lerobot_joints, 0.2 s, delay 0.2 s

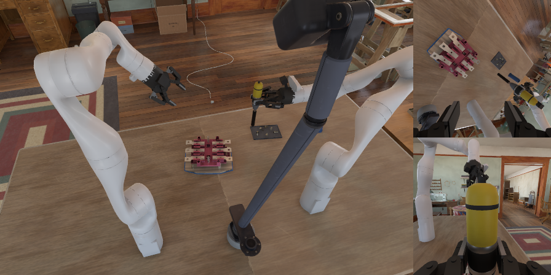R joints -63 60 -53 117 -49 62 142, 427 -206 291, 8 100 0, 100 -8 0, 35. L joints -32 10 -38 96 -34 74 -29, 419 135 386, 1 -63 -78, 54 -66 53, 62. Camera -408 223 989, 68 -17 -71, -25 -97 -1
{"right_j1.pos": -62.8, "right_j2.pos": 59.7, "right_j3.pos": -53.1, "right_j4.pos": 117.0, "right_j5.pos": -49.0, "right_j6.pos": 61.6, "right_j7.pos": 142.1, "right_grip.pos": 41, "left_j1.pos": -32.1, "left_j2.pos": 9.9, "left_j3.pos": -38.2, "left_j4.pos": 96.0, "left_j5.pos": -33.7, "left_j6.pos": 74.5, "left_j7.pos": -29.1, "left_grip.pos": 73}

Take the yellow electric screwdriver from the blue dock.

{"right_j1.pos": -48.5, "right_j2.pos": 62.2, "right_j3.pos": -55.3, "right_j4.pos": 114.2, "right_j5.pos": -50.3, "right_j6.pos": 57.2, "right_j7.pos": 140.7, "right_grip.pos": 0, "left_j1.pos": -14.7, "left_j2.pos": 9.0, "left_j3.pos": -30.1, "left_j4.pos": 90.1, "left_j5.pos": -26.1, "left_j6.pos": 74.8, "left_j7.pos": -53.6, "left_grip.pos": 73}
